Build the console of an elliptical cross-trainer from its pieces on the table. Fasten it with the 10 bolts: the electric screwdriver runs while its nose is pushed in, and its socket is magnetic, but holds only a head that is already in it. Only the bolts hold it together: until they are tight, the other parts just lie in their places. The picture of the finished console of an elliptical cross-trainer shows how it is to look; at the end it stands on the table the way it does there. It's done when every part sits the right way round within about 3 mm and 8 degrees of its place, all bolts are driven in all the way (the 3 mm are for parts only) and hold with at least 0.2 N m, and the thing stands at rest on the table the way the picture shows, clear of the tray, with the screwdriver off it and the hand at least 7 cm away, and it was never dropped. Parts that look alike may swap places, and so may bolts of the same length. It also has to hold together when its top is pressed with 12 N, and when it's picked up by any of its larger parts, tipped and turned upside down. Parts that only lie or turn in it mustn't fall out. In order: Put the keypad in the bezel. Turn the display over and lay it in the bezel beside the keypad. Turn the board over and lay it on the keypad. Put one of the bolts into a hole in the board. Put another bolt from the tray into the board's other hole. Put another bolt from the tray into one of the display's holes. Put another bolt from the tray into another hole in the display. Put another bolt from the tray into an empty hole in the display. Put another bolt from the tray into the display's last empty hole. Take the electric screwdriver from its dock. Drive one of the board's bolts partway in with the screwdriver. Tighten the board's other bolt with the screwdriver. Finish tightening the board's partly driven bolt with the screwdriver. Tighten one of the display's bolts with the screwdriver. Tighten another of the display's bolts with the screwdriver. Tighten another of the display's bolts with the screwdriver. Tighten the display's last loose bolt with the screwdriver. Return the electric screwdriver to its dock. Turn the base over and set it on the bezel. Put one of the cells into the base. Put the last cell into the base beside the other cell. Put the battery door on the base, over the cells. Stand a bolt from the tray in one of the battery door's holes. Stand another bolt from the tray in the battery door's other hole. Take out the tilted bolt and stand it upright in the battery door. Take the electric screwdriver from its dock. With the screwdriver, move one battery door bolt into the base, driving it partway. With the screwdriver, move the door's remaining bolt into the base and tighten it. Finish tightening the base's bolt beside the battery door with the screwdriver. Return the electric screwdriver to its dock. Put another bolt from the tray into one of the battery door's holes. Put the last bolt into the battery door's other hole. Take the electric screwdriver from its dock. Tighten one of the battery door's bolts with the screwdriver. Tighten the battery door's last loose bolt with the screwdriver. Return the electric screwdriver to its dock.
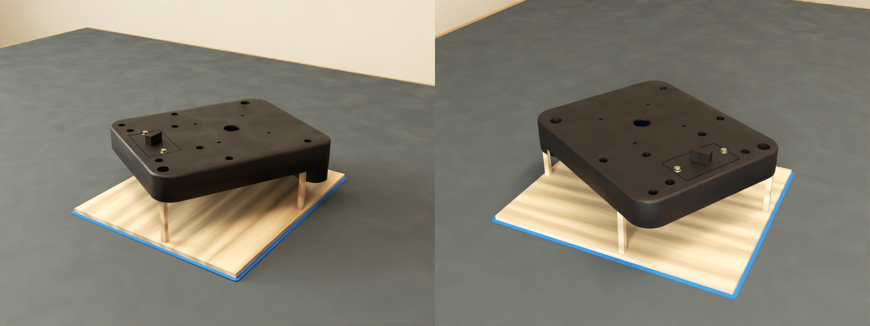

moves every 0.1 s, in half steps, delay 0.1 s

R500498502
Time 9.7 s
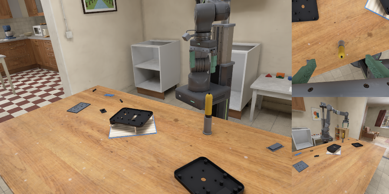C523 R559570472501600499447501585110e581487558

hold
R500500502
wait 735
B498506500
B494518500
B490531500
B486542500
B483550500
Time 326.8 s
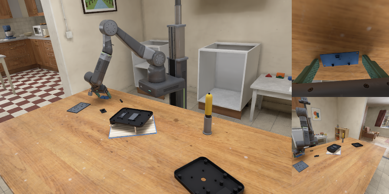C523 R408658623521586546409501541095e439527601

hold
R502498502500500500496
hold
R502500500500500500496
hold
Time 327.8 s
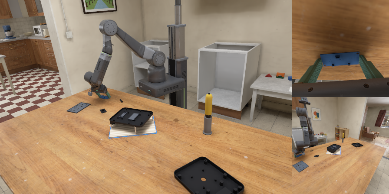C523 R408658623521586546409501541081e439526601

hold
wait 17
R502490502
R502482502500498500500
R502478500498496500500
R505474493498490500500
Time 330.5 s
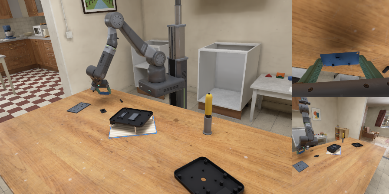C523 R412645614512588545402503521081e452515600

R539470417492466497500
R541476415492468497500
R542482413492468499500
R542488411492466499500
R542492411492466497500
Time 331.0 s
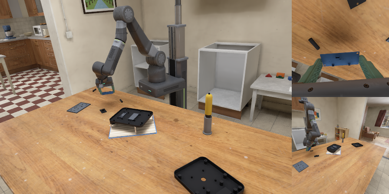C523 R423637591500591541401505489081e468508592

R540492413492466497500
R538490413492466497500
R538490413492466497500
R538488413492464497500
R538490413494464497500
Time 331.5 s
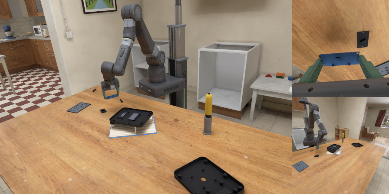C523 R434635566490594534410506457081e481507585

R538490413494466499500
R540490413494468499500
R542490413494468497500
R541494415494468497500
R539498419494468497500
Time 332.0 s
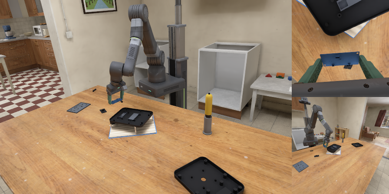C523 R445632541482595524429505429081e491509578

R533506428494466497500
R529514440494468499500
R524522451494474499500
R516524464496482499500
R509522483498490500500
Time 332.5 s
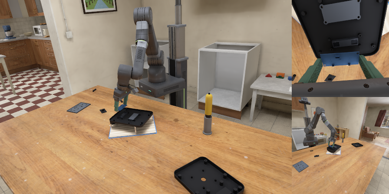C523 R454635521478596514453502412081e497513571

R503516496
hold
hold
hold
hold
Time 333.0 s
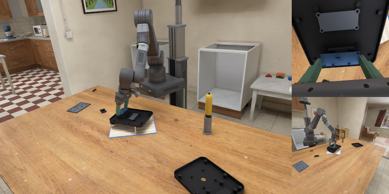C523 R455639519477597512457502410081e497516568

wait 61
R502504500
R505514497
R505518493502500500500
R505516497
R502510500
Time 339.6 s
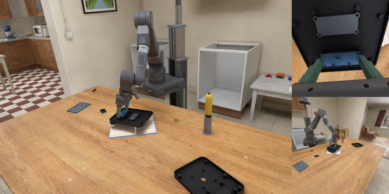C523 R455642517477596514457503410081e497518566

hold
hold
R502498502
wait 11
R500502500
hold
hold
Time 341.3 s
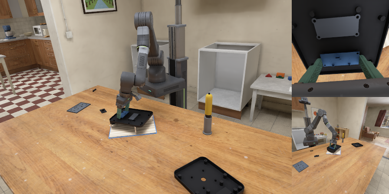C523 R455644517477596513457502410081e497519565

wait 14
R501498504
hold
R502500502
R502502502
hold
R500502502
hold
hold
hold
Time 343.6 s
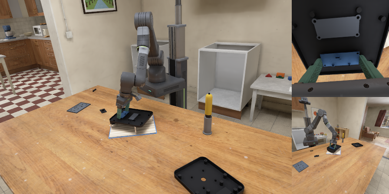C523 R456644517477596514457503410081e497519565

hold
hold
hold
hold
hold
hold
hold
hold
hold
hold
R500500500
R500498500
R500500502
hold
R497502504
hold
R500502502
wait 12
R500502502500500500514
R500502502500500500508
hold
hold
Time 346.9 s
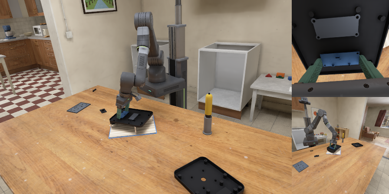C523 R455644517477596514457503410081e497519564

hold
hold
hold
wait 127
R502494502
R501486504
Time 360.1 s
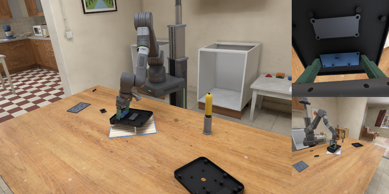C523 R455644517477596514457503410089e497520564

R499480504498502502500
R500478502498506502500
R495478503496512499460
R484478510494524499460
R473476520492532501460
